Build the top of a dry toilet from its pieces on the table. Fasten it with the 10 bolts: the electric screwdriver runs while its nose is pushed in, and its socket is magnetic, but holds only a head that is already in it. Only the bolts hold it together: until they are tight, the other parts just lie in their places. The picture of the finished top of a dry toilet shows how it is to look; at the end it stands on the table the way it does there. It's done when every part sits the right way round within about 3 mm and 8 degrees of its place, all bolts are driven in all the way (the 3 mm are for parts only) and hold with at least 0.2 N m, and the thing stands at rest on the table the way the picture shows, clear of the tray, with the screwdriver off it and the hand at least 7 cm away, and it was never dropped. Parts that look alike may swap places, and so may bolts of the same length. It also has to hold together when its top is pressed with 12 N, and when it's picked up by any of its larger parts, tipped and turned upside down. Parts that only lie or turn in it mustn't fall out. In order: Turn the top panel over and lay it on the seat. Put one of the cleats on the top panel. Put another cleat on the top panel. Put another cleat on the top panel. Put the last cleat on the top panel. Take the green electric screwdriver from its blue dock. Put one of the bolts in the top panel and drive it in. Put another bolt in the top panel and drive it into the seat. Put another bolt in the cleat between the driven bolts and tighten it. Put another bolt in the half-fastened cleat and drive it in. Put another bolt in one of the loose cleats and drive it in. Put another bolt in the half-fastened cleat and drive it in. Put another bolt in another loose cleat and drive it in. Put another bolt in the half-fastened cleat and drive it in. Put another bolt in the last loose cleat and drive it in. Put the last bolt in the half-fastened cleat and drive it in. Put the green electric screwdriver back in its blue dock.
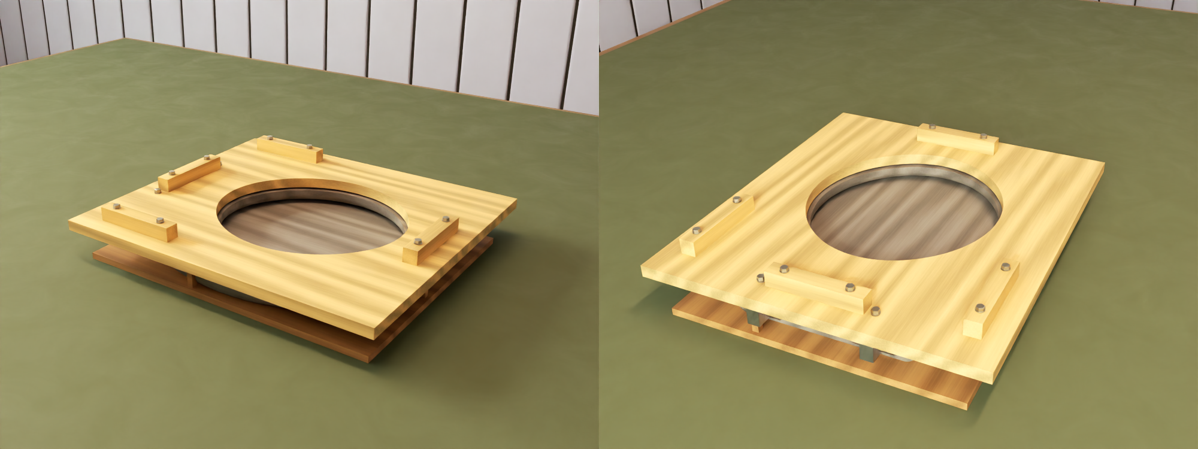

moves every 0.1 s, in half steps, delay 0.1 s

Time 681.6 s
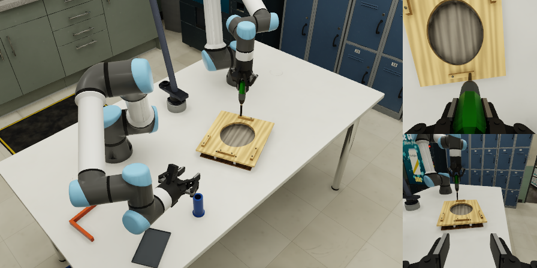C541 R484738477551521584585500448054 L541748618499600500415499553030

hold
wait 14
R503500504 L500502500
R509500509 L500492500
R521500520 L500482500
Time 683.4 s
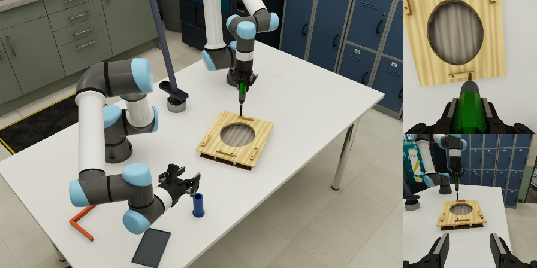C541 R485738478551521584585500448054 L541747617499600500415499553030

R539502537 L499468493
R554502552 L496460473
R562500563 L489472440500500500500
R563498564 L486486413
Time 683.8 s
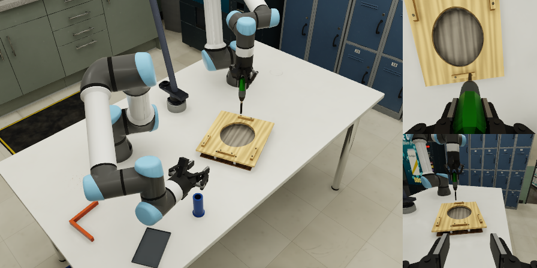C541 R494738487551521584586500448054 L540741613499600500415499553030

R566500563 L485492401
R569498562 L489490399
R567498561 L489488399497502501500
R563500561 L485488397
